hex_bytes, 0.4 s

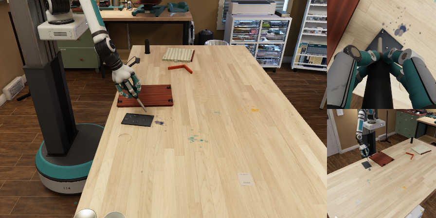R -142 594 1145, 45 89 6, -33 23 -92, 25, tips 0 -18 145, 15 -4 146, 10 15 146, -14 20 146, -24 -7 146. Base. Camera 1505, 0 52 86, 100 0 0

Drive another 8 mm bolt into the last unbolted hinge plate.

6A08CE85B94FABE62EF018008008008008008008077FE80C800800800800800800800800800
